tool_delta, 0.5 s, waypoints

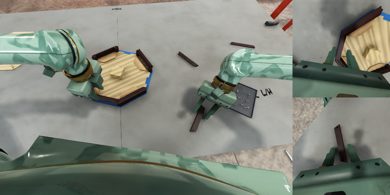R 221 465 154, -25 86 -43, -86 0 51, 40. L -181 401 213, 0 100 3, 23 -3 97, 34. Base. Camera 487, 0 90 43, 100 0 0

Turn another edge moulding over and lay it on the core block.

R496500506500500500500 L500500500500500500500 B500500500
